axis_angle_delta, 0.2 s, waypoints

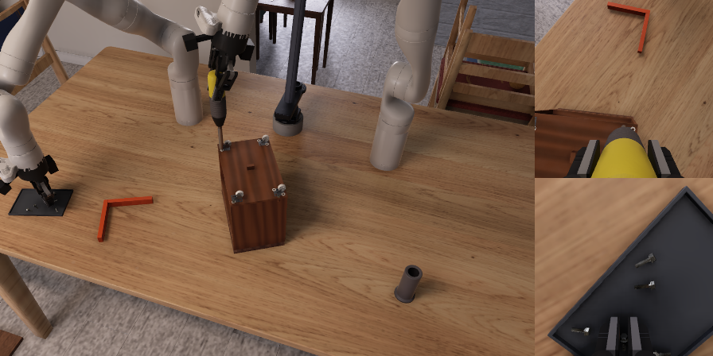R 543 -526 31, 0 0 -100, -50 -87 0, 6. L 363 -73 376, 18 -26 -95, -80 -60 1, 37. Camera 1150 309 967, -67 -22 -71, -32 95 1

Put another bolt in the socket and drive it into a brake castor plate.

right position: 0.0 0.0 -0.3; rotation: -0.91 -0.41 -0.05 0.1; gripper: 0.0
left position: 0.1 0.1 -0.5; rotation: 0.57 0.78 0.24 0.5; gripper: 2.5
